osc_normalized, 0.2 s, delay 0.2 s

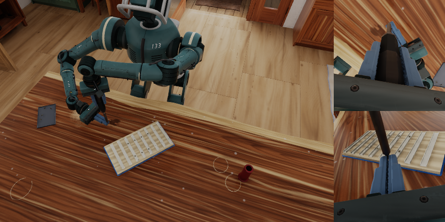R 432 -108 84, 17 97 -18, 98 -17 1, 1. L 436 -95 257, 1 0 -100, 57 -82 1, 28. Base. Camera 978 407 1072, -57 -20 -80, -32 95 -1

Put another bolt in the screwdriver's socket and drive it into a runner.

[0.000, 0.000, 0.000, 0.000, 0.000, 0.000, 1.00, 0.008, -0.007, 0.001, 0.001, 0.001, -0.508, 1.00, 0.000, 0.000, 0.000]
